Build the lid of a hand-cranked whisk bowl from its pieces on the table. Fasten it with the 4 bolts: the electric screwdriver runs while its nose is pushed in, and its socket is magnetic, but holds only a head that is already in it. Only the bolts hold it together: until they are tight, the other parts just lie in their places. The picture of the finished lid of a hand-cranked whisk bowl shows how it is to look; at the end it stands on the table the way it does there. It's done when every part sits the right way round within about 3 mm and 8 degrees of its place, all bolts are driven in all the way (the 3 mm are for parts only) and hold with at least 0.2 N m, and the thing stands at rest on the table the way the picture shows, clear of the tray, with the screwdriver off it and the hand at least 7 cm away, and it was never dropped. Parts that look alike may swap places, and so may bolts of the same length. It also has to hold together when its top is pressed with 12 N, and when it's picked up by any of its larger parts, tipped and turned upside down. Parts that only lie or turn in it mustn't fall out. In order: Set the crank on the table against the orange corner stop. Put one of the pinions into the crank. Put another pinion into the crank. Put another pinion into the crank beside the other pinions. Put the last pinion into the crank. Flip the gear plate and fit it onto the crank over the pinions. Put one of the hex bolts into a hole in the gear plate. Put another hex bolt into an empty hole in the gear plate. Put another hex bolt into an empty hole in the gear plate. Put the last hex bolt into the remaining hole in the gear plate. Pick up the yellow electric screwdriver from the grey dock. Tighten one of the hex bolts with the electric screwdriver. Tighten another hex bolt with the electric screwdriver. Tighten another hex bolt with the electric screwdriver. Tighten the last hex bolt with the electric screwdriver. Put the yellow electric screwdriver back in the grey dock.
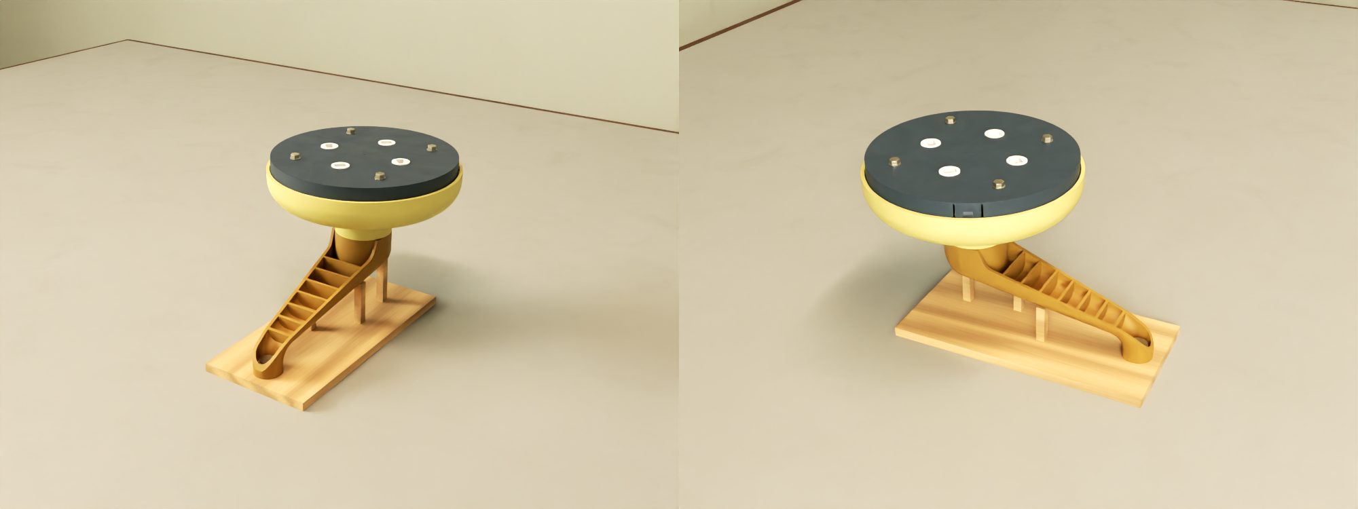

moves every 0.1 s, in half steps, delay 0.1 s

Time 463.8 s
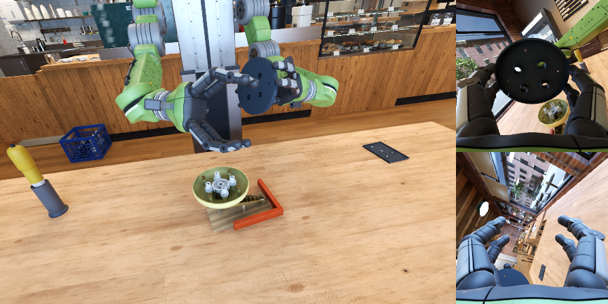C532 R507531335592499461487593467089t519447647i518552647m482552647r482448647e437510432 L515531371421476444441554559115t519566647i518434647m482435647r482565647e533533473

R474480542527448499500t500498500i500503500m500503500r500497500e485492446 Li501529503m501528503r501467503
R458474534523450502500t500493500i500507500m500507500r500493500e481498445 Li501529503m501528503r501467503e501490498
R441478526521454509500t500498500i500502500m500502500r500498500e477496440 Li501529503m501528503r501467503
R428466516518458514500t500493500i500507500m500507500r500493500e473474433 Li501529503m501528503r501467503
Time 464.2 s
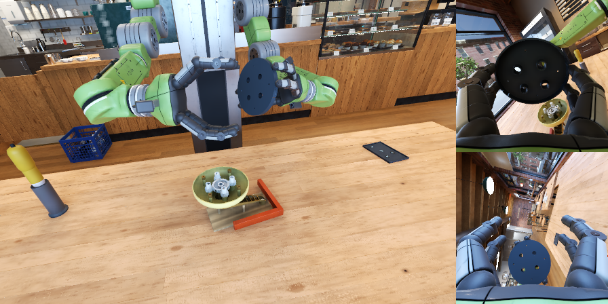C532 R501527343600503492495598480100t519442647i518558647m482558647r482442647e434509424 L515531371421476443441554560115t519566647i518434647m482435647r482565647e533532473

R417472508515464519500t500498500i500503500m500503500r500497500e469472434 Li501529503m501528503r501467503e501498498
R408464496510470522500t500493500i500508500m500508500r500492500e465462433 Li501529503m501528503r501467503
R406466490506476523500t500497500i500503500m500503500r500497500 Li501529503m501528503r501467503
R415470486502484522500t500493500i500507500m500507500r500493500e466458445 Li501529503m501528503r501467503
